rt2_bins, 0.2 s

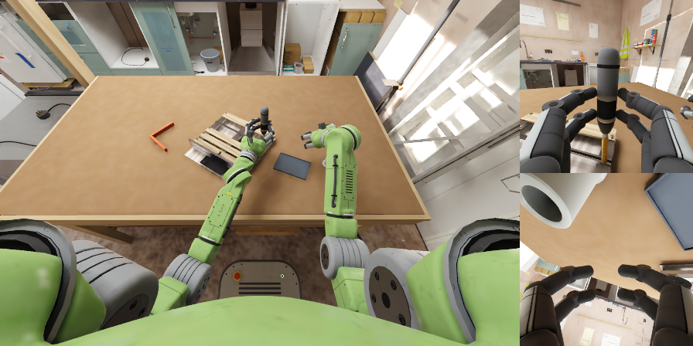R 631 -233 870, 74 0 -67, -26 92 -29, 30, tips 18 -23 131, 18 23 131, -18 23 131, -18 -23 131. L 635 -14 918, 94 -34 3, -34 -94 1, 28, tips 19 23 147, 18 -21 147, -18 -22 147, -18 23 147. Base. Head 0 58. Camera 101 0 1419, 53 0 -85, 0 -100 0

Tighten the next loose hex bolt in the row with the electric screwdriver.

0 128 128 128 128 128 128 194 128 128 128 128 128 128 128 128 128 128 128 128 128 128 128 128 128 128 195 128 130 128 128 126 128 128 126 128 128 131 128 128 128 128 128 128
